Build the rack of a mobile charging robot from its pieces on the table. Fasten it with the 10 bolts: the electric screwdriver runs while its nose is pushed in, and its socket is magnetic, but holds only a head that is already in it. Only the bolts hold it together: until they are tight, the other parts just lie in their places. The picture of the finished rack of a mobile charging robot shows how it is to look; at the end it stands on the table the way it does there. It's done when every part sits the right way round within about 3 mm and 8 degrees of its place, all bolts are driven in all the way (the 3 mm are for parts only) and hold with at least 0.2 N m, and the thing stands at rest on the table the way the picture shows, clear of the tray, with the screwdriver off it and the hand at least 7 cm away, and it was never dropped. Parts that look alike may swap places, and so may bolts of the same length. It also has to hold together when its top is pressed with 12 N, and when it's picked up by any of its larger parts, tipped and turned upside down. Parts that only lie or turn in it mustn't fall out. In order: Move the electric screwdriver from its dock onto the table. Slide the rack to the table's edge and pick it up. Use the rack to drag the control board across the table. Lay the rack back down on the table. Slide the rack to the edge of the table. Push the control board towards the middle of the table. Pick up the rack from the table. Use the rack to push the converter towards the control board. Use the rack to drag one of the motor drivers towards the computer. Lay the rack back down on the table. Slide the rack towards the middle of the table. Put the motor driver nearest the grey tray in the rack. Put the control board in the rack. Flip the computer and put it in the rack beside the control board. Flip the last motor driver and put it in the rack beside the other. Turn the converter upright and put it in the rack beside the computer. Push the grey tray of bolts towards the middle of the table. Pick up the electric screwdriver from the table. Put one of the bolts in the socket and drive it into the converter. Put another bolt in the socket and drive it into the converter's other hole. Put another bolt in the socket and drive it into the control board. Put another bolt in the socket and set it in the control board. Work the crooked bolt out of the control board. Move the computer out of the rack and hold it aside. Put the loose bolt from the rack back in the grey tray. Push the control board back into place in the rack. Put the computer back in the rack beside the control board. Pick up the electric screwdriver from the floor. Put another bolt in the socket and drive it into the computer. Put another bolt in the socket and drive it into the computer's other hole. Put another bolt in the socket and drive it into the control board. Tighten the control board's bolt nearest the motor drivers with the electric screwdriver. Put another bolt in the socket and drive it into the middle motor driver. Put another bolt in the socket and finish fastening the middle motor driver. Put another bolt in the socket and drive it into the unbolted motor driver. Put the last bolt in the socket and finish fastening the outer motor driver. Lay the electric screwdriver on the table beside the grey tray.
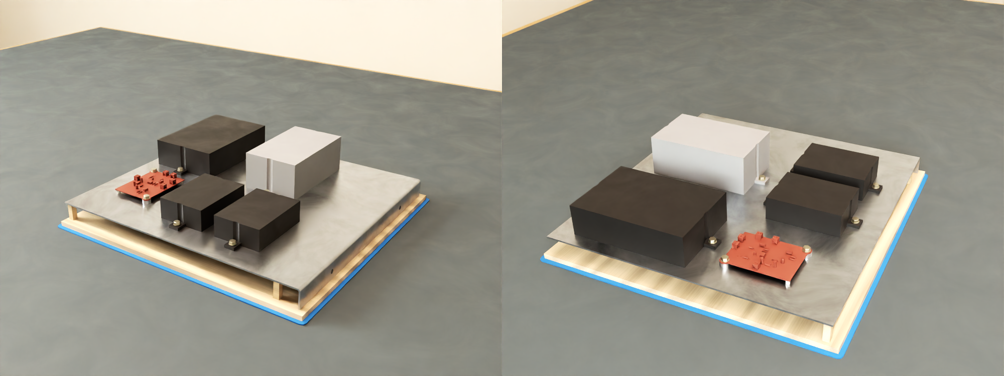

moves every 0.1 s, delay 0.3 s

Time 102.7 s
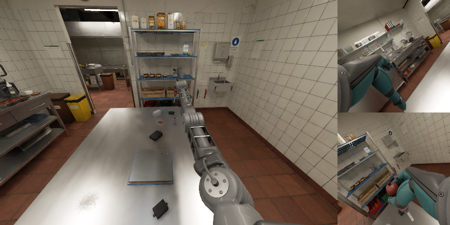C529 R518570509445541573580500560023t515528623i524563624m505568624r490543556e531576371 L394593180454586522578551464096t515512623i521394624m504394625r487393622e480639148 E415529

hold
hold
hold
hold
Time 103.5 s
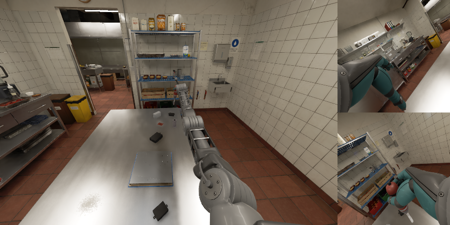C530 R512581504444541572579500561022t516528623i524563624m504567624r490543556e527586366 L390603174454586521579550464096t515512623i521394624m504394625r487393622e479647144 E415529

E612579
E622586
E612579
E584559
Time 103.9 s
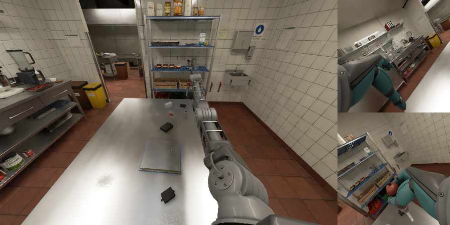C534 R549578502454541579586500551022t515528623i524563624m504568624r490543556e547584364 L387600190457586527574550455096t515512623i521394624m504394625r487393622e472645149 E424536

hold
hold
hold
hold
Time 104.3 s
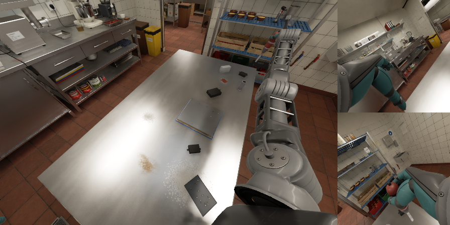C553 R667571455494541591600500507022t515528623i524563624m504568624r490543556e603576332 L383593247474586543546550427096t515512623i521394624m504394625r487393622e440637173 E451555

hold
hold
hold
Ri497481493
hold
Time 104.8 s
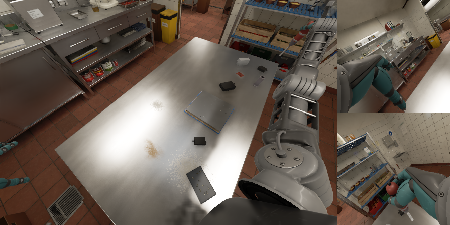C558 R695566431507541591600500493022t515528623i524563624m504568624r490543556e615571319 L385588265480586546535550421096t515512623i521394624m504394625r487393622e432632184 E456558

Rm501477489
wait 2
Ri497482493
Rt506539482m496478490
Rt507539482
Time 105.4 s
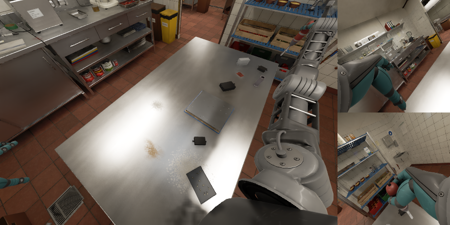C558 R695566431507541591600500493022t514528623i524562624m508568624r490543556e615571319 L385588265480586546535550421096t515512623i521394624m504394625r487393622e432632184 E456558

Rm497477489
hold
hold
Rt507539482
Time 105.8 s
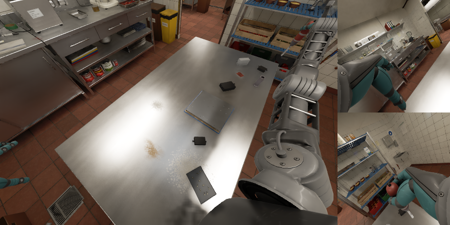C558 R695566431507541591600500493022t513528623i523562624m506568624r490543556e615571319 L385588265480586546535550421096t515512623i521394624m504394625r487393622e432632184 E456558

hold
hold
hold
hold
